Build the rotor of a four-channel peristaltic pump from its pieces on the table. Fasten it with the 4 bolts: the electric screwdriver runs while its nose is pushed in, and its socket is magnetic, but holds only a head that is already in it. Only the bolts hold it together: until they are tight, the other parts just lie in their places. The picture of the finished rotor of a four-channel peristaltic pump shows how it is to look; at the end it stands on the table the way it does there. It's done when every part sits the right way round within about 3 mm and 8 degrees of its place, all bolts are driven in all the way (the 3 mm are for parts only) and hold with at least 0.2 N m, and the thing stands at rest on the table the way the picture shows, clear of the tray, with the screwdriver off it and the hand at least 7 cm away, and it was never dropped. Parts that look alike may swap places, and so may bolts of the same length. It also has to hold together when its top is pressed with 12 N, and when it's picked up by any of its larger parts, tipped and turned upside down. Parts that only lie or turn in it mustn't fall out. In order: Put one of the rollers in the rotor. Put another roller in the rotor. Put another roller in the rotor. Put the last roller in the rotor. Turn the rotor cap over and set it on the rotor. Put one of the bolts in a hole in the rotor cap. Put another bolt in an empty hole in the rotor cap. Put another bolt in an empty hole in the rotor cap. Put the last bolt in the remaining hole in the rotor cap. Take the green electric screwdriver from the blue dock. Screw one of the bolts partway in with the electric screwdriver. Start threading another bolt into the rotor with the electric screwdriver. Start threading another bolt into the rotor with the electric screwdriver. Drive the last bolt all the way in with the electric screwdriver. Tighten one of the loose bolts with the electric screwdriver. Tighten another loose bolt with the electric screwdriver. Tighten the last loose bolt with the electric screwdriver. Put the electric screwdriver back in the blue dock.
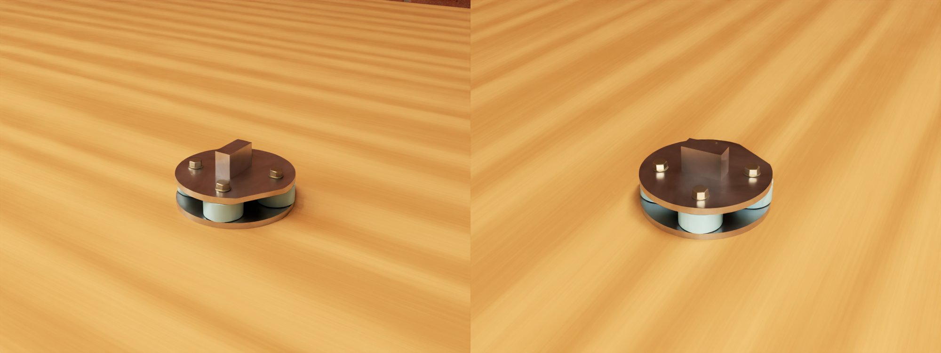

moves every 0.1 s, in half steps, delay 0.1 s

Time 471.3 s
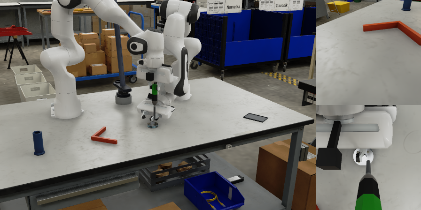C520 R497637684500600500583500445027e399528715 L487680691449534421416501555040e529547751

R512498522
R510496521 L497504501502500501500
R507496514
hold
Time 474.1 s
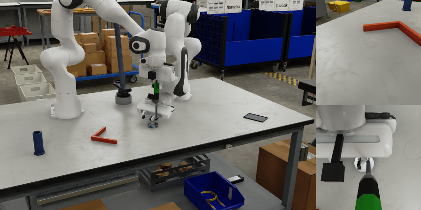C520 R500636688500600500583500445027e399528716 L487680691449534421416501555040e529547751

hold
hold
hold
hold
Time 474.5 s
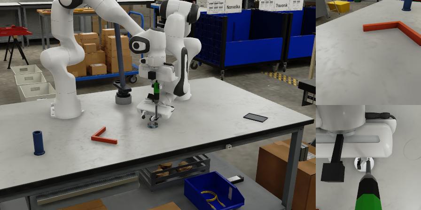C520 R500636688500600500583500445027e399528716 L487680691449534421416501555040e529547751

hold
hold
hold
hold
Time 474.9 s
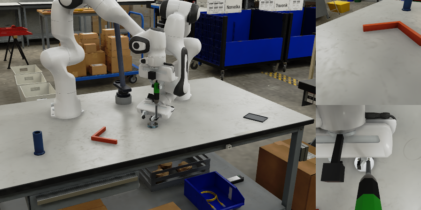C520 R500636688500600500583500445027e399528716 L487680691449534421416501555040e529547751

hold
hold
hold
hold
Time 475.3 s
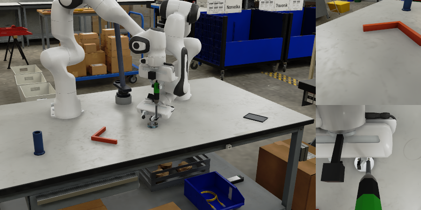C520 R500636688500600500583500445027e399528716 L487680691449534421416501555040e529547751

hold
hold
hold
hold
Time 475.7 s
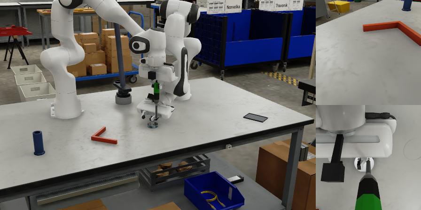C520 R500636688500600500583500445027e399528716 L487680691449534421416501555040e529547751

hold
hold
hold
hold
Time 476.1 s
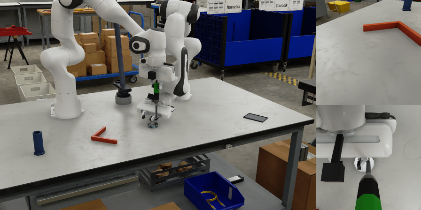C520 R500636688500600500583500445027e399528716 L487680691449534421416501555040e529547751

hold
hold
hold
hold
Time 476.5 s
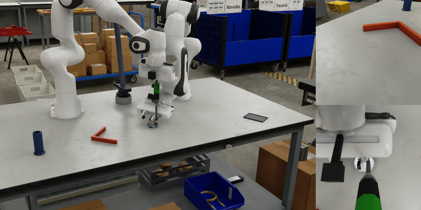C520 R500636688500600500583500445027e399528716 L487680691449534421416501555040e529547751

hold
hold
hold
hold
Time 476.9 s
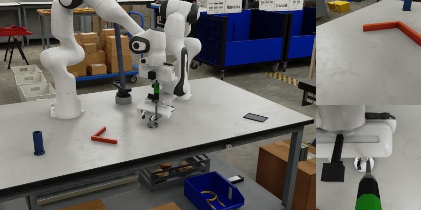C520 R500636688500600500583500445027e399528716 L487680691449534421416501555040e529547751

hold
hold
hold
hold
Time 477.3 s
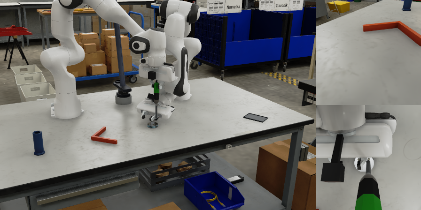C520 R500636688500600500583500445027e399528716 L487680691449534421416501555040e529547751

hold
hold
hold
hold
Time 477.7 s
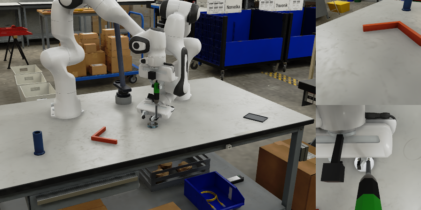C520 R500636688500600500583500445027e399528716 L487680691449534421416501555040e529547751

hold
hold
hold
hold
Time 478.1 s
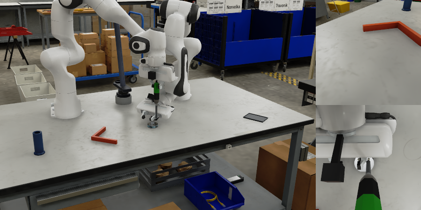C520 R500636688500600500583500445027e399528716 L487680691449534421416501555040e529547751

hold
hold
hold
hold
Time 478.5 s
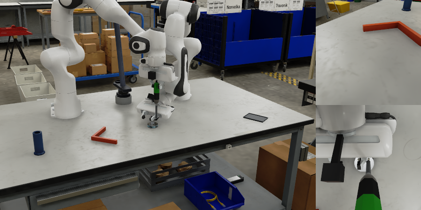C520 R500636688500600500583500445027e399528716 L487680691449534421416501555040e529547751

hold
hold
hold
hold
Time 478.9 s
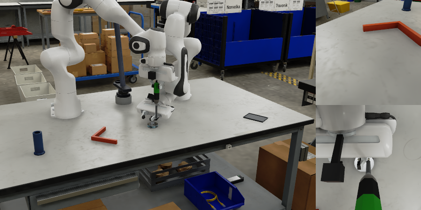C520 R500636688500600500583500445027e399528716 L487680691449534421416501555040e529547751

hold
hold
hold
hold
